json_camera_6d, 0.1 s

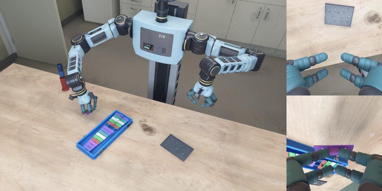R -283 83 1279, 31 73 61, 11 -66 74, 13, tips 19 -15 108, 19 14 108, -19 9 105, -19 -9 105. L 272 43 1095, -3 74 67, -82 -40 41, 23, tips 19 20 109, 19 -20 109, -19 -20 109, -19 20 109. Base. Camera 987, 3 -74 -67
{"right": {"position": [-0.283, 0.083, 1.279], "rotation": [-0.945, 0.157, 0.286, 0.114, -0.663, 0.739], "gripper": 0.013, "thumb": [0.019, -0.015, 0.108], "index": [0.019, 0.014, 0.108], "middle": [-0.019, 0.009, 0.105], "ring": [-0.019, -0.009, 0.105]}, "left": {"position": [0.272, 0.043, 1.095], "rotation": [-0.577, 0.534, -0.618, -0.816, -0.404, 0.413], "gripper": 0.023, "thumb": [0.019, 0.020, 0.109], "index": [0.019, -0.020, 0.109], "middle": [-0.019, -0.020, 0.109], "ring": [-0.019, 0.020, 0.109]}, "base": [0.000, 0.000, 0.000]}

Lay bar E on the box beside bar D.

{"right": {"position": [-0.227, 0.104, 1.255], "rotation": [-0.887, 0.460, -0.048, -0.365, -0.632, 0.684], "gripper": 0.000, "thumb": [0.019, -0.012, 0.107], "index": [0.019, 0.010, 0.105], "middle": [-0.019, 0.010, 0.105], "ring": [-0.019, -0.010, 0.105]}, "left": {"position": [0.273, 0.043, 1.096], "rotation": [-0.577, 0.534, -0.618, -0.816, -0.406, 0.411], "gripper": 0.023, "thumb": [0.019, 0.019, 0.109], "index": [0.019, -0.019, 0.109], "middle": [-0.019, -0.020, 0.109], "ring": [-0.019, 0.019, 0.109]}, "base": [0.000, 0.000, 0.000]}
